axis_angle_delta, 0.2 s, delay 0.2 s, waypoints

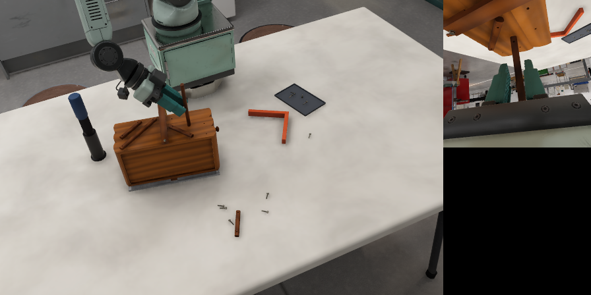R 378 -153 221, 33 63 -70, -88 47 0, 25. Camera 1239 -337 920, -67 22 -70, 39 92 -8

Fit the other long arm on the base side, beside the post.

position: 0.0 -0.1 -0.2; rotation: 0.88 -0.47 0.00 5.7; gripper: 1.9
